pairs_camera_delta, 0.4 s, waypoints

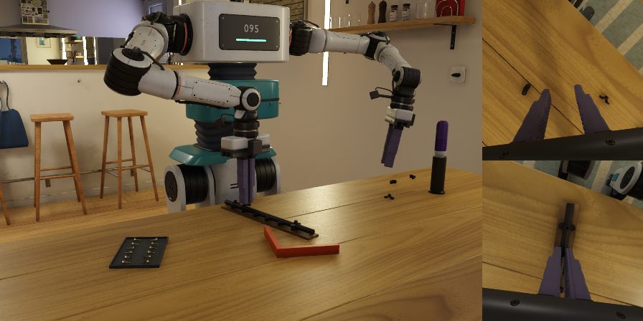R 13 99 1170, 1 98 20, 75 -14 65, 7. L 452 3 1386, -17 96 21, 11 -19 97, 41. Base. Camera 379, 0 -98 -20

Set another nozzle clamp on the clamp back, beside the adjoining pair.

R: position x=+0 y=+0 z=+0 grip=-7 | L: position x=+35 y=+1 z=+47 rotation rx=-3.4 ry=+25.5 rz=+0.5 | base forward=+0 left=+0 turn_left=+0.0
